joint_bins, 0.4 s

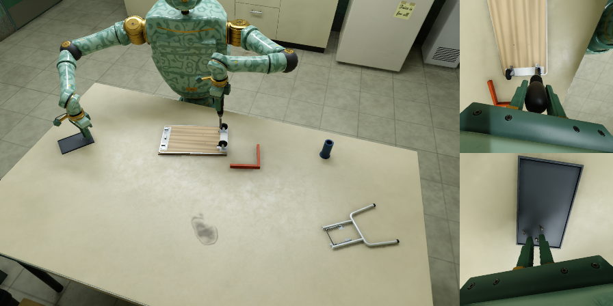R joints 74 73 -75 93 -127 93 29, 480 -463 783, 0 0 -100, -59 -80 0, 12. L joints 105 45 -83 123 136 -118 13, 426 167 947, -1 0 -100, -96 26 1, 34. Torso joints 231. Base. Camera 1477 246 1854, -65 -2 -76, -4 100 1

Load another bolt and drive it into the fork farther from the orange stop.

125 126 128 126 128 125 129 28 115 129 127 130 112 134 125 56 128 128 128 128
